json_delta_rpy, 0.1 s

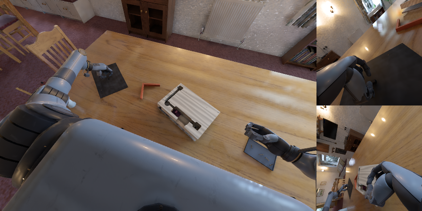R 363 -289 193, -8 100 5, 81 9 -58, 0, tips 18 40 108, 24 50 108, 6 44 72, -13 41 64. L 516 596 22, 5 -4 -100, -89 45 -7, 5, tips 17 -31 107, 25 -62 109, 6 -44 75, -13 -40 67. Base. Head 21 62. Camera 110 23 651, 44 17 -88, 36 -93 0

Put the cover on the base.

{"left": {"position": {"x": -0.6, "y": 0.7, "z": -5.2}}}
